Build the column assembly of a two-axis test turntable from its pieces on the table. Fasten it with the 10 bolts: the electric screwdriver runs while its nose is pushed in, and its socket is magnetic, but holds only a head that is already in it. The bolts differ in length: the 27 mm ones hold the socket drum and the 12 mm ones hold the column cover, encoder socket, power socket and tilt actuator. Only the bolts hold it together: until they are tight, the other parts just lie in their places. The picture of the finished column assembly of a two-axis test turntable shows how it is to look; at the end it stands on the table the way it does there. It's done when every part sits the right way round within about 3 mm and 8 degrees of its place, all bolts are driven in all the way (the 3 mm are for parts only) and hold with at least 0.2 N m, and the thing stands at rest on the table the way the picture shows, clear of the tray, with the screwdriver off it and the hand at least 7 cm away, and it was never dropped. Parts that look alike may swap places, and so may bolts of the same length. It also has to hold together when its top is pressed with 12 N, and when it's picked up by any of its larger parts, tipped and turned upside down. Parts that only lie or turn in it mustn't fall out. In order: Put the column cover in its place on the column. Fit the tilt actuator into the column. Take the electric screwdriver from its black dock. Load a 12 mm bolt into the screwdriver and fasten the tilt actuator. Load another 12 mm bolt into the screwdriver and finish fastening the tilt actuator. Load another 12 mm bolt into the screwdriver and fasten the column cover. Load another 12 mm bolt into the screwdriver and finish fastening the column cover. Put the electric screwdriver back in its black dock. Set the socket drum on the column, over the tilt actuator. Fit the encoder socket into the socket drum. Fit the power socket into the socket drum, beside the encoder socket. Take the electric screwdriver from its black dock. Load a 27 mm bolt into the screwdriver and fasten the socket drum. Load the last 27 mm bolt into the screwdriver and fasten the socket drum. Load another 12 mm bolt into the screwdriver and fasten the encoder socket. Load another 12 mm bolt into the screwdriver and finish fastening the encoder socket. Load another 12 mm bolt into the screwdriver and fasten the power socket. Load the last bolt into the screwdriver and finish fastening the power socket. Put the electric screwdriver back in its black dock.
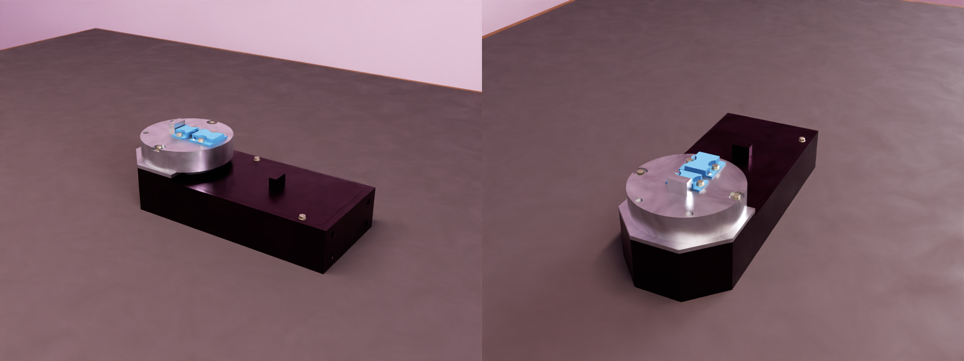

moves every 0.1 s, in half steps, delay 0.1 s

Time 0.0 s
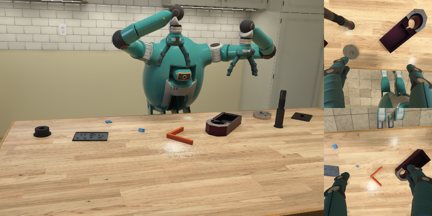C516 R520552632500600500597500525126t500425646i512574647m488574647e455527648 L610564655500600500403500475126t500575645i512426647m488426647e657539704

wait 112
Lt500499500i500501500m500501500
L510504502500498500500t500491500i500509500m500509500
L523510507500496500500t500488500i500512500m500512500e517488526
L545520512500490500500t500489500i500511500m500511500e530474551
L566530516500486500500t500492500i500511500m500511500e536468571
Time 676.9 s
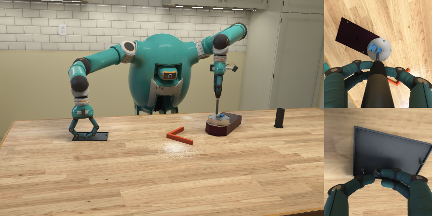C516 R425627570509599490594494532010t500485630i512513631m488513631e405563649 L572581608503600501485501401019t500520629i512483630m488485630e604513674

L500502500
hold
hold
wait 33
Lt500487492
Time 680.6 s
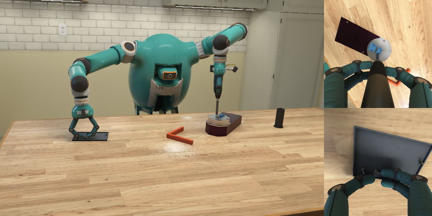C516 R425627570509599490594494532010t500485630i512513631m488513631e405563649 L572582608503600501485501401019t500520629i512483630m488485630e604513674

hold
L500502500
L500506500
L500508500
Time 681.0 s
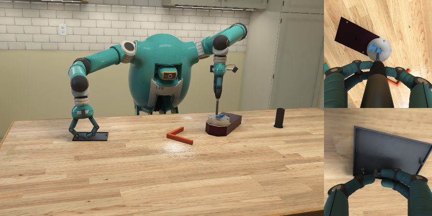C516 R425627570509599490594494532010t500485630i512513631m488513631e405563649 L572582608503600501485501401019t500520629i512483630m488485630e604513674

L500508500
Lt500487493
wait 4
L500508500
L500510500
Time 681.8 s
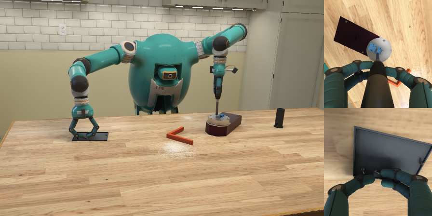C516 R425627570509599490594494532010t500485630i512513631m488513631e405563649 L572583608503600500485501401019t500520629i512483630m488485630e605514674

hold
L502510502
hold
L502512500
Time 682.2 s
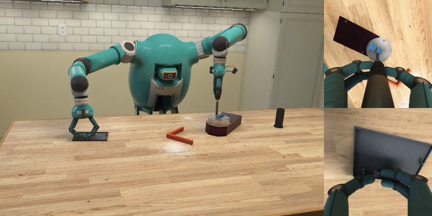C516 R425627570509599490594494532010t500485630i512513631m488513631e405563649 L572584608503600500485501401019t500520629i512483630m488485630e605514673

hold
L502510500m500508497
L502510500i500513494
L502512500
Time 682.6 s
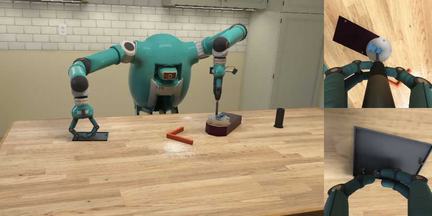C516 R425627570509599490594494532010t500485630i512513631m488513631e405563649 L572584608503600500485500401019t500520629i512483629m488485630e605514673

hold
hold
L502512502
hold
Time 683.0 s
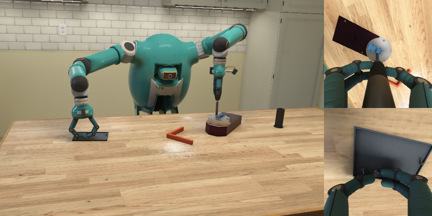C516 R425627570509599490594494532010t500485630i512513631m488513631e405563649 L572584608503600500485500401019t500520629i512483629m488485630e605515673

hold
L502512500
hold
hold
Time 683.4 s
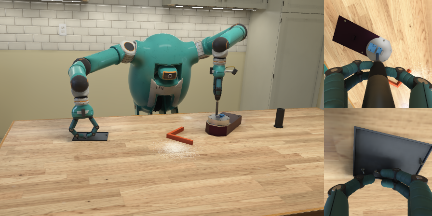C516 R425627570509599490594494532010t500485630i512513631m488513631e405563649 L572584608503600500485500401019t500520629i512483629m488485630e605515673

L502512502
hold
L502512500
R500506498500506500500
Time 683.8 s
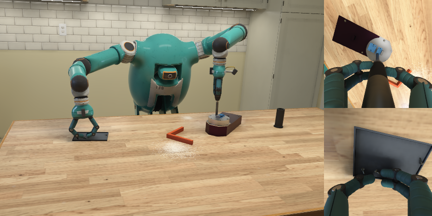C516 R425626570509599490594494532010t500485630i512513631m488513631e405563649 L572585608503600500485500401019t500520629i512483629m488485630e605515673

R502512498500512502500
R502512498500510502500
R500508498 L502514502
R500506498
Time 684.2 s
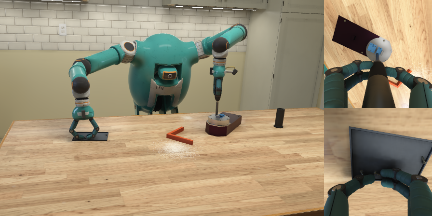C516 R425628570508599490596495527010t500485630i512513631m488513631e405564649 L572585608503600500485500401019t500520629i512483629m488485630e605515673

L502512500
hold
hold
Rt500503500i500499500m500499501 L500514500
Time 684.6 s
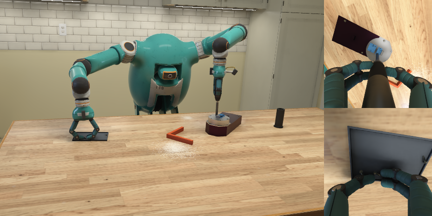C516 R425629570508599489596495526010t500486630i512513630m488513630e405564649 L572585608503600500485500401019t500520629i512483629m488485630e605515673

Rt500502499
Rt500504498i500498499m500498500
Rt500505497i500496498m500497499
R498504500500500500500
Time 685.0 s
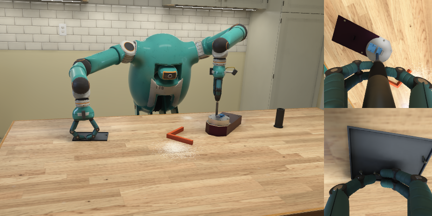C516 R425629570508599489596495526007t500488629i512512630m488512630e405564649 L572585608503600500485500401019t500520629i512483629m488485629e605515673

R500500498t500503499m500498499 L502512502
Rt500502500i500498500m500498500 Lt500486493
Rm500498500 Li500512495
Ri500498500m500498500
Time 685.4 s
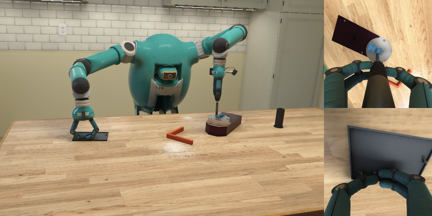C516 R425629570508599489596495526000t500492627i512509629m488509629e405564649 L572585608503600500485500401019t500520629i512483629m488485630e605515673

Ri500498500m500498500
R500502500t500495503i500503502m500502502
Rm500503502 L502512500
hold
